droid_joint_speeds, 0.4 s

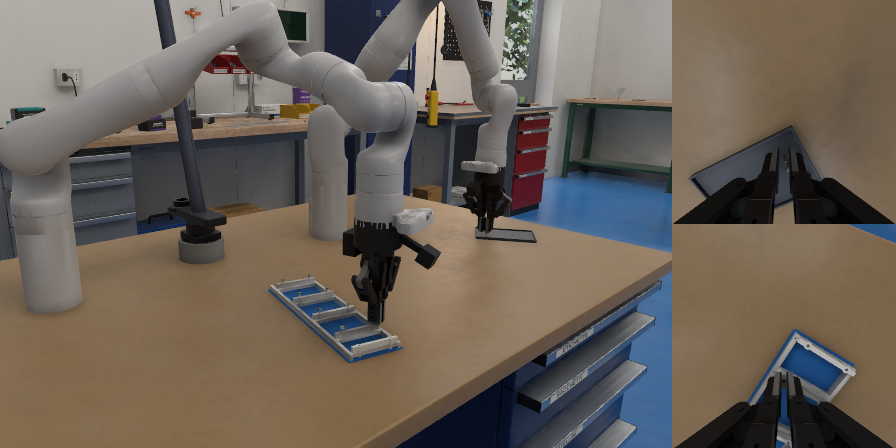R joints 64 64 61 76 -56 71 -162, 534 11 51, 0 0 -100, 30 -95 0, 5. L joints -31 38 25 116 -29 32 -21, 327 628 40, 0 0 -100, -99 -13 0, 10. Camera 1093 -584 408, -71 65 -26, 67 74 1

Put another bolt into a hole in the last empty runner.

[0.00, 0.00, 0.00, 0.00, 0.00, 0.00, 0.00, 0.76, 0.00, 0.00, 0.00, 0.00, 0.00, 0.00, 0.00, 0.88]
